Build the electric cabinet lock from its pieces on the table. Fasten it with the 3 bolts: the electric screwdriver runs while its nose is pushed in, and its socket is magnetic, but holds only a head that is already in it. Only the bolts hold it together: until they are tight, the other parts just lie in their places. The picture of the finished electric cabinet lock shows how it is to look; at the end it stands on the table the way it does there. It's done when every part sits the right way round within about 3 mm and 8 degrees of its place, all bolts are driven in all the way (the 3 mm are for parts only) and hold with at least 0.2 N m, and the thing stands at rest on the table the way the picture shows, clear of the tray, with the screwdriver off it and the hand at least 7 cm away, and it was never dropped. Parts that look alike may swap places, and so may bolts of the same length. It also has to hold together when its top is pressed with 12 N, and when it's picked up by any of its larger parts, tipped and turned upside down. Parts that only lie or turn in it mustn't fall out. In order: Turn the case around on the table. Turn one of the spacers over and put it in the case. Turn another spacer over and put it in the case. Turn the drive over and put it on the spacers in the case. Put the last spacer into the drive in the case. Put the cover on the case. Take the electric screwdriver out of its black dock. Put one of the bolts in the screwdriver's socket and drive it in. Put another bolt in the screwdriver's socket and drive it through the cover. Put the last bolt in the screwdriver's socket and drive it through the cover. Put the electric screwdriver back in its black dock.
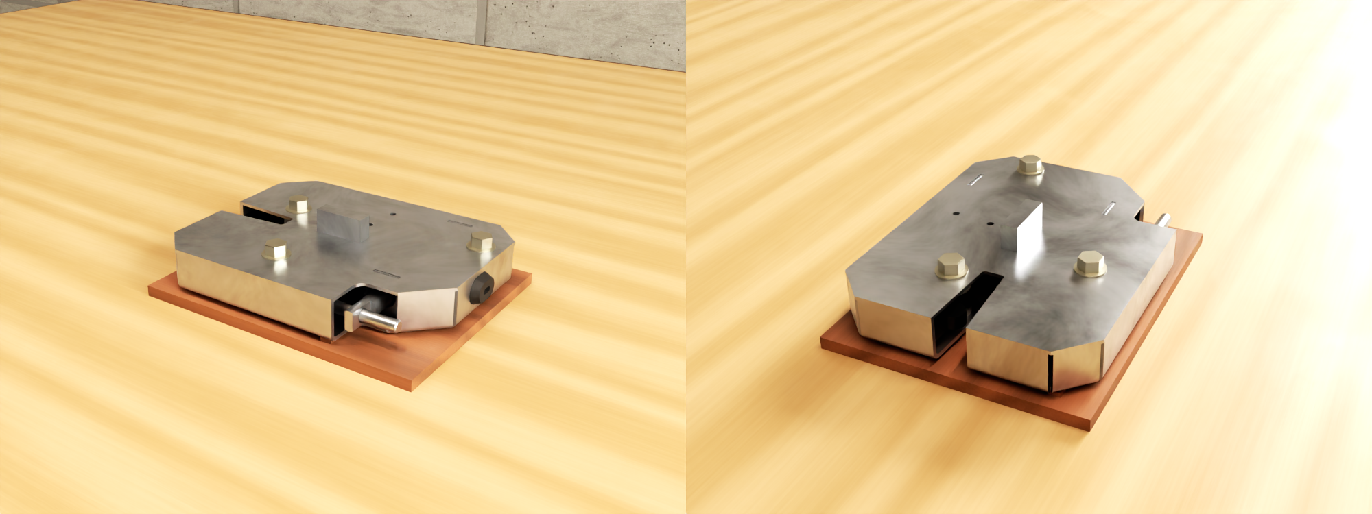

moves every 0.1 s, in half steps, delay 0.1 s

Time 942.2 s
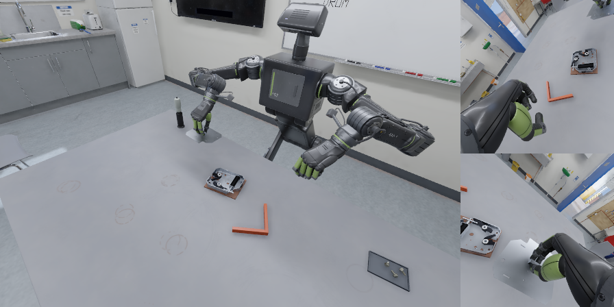C539 R472636459499600500432500426003t515537624i524555625m506555626r490543556l478542551e458604545 L565620373499600501597500526012t517472607i517433608m506457574r490460566l479461559e655600398

R530496461500494500500
R542498440498492500500
R552500423498488500500
R556500421498488502500
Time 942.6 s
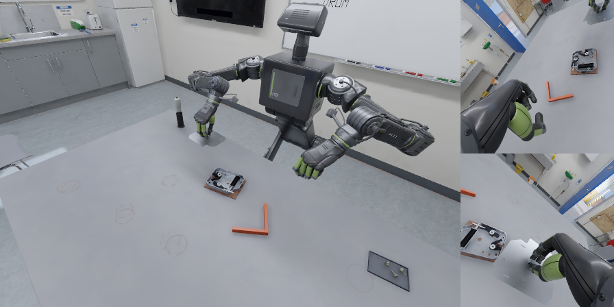C539 R478636450500600500436500423003t515537624i524555625m506555626r490543556l478542551e458606535 L565620373499600501597500526012t517472607i517433608m506457574r490460566l479461559e655600398

R558498424498488502500
R556502423498486500500e521504416
R552510423498486500500
R543534434498488500500
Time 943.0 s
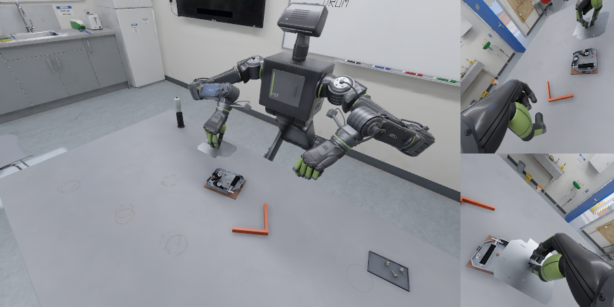C539 R491637432499600499444499417003t515537624i524555625m506555626r490543556l478542551e462609515 L565620373499600501597500526012t517472607i517433608m506457574r490460566l479461559e655600398

R533560449496488500500
R523584472496488500500
R513592491496488500500e513542513
R506584501498490500500
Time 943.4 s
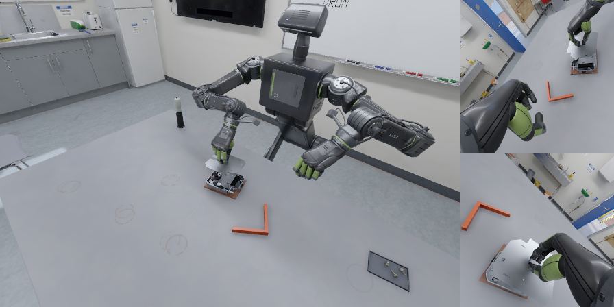C539 R499649420499600498452498413003t515537624i524555625m506555626r490543556l478542551e468615506 L565620372499600501597500526012t517472607i517433608m506457574r490460566l479461559e655600398

R500568504498492500500
R498548504
R498530502498498500500
R500512502
